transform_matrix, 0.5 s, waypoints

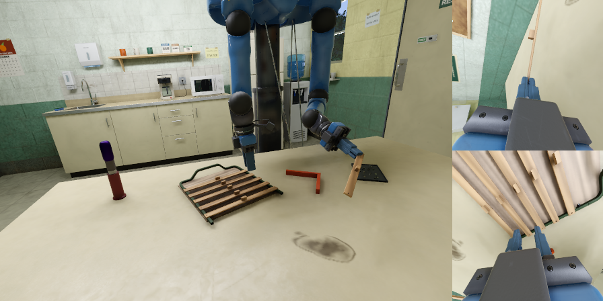R 466 -303 99, -1 10 -99, -100 4 1, 30. L 588 21 136, 91 16 -37, -33 -26 -91, 3. Base. Camera 1150 -503 412, -93 16 -33, 20 98 -8
right matrix: -0.046 -0.999 -0.009 0.466 -0.994 0.045 0.103 -0.303 -0.102 0.014 -0.995 0.099; gripper: 0.030
left matrix: 0.246 -0.325 0.913 0.588 -0.952 -0.260 0.164 0.021 0.184 -0.909 -0.373 0.136; gripper: 0.003
base: 0.000 0.000 0.000

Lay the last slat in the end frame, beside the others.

right matrix: 0.321 -0.947 -0.019 0.492 -0.938 -0.321 0.132 -0.269 -0.131 -0.025 -0.991 0.114
left matrix: 0.060 -0.200 0.978 0.557 -0.995 0.068 0.074 -0.002 -0.081 -0.977 -0.195 0.158; gripper: 0.000
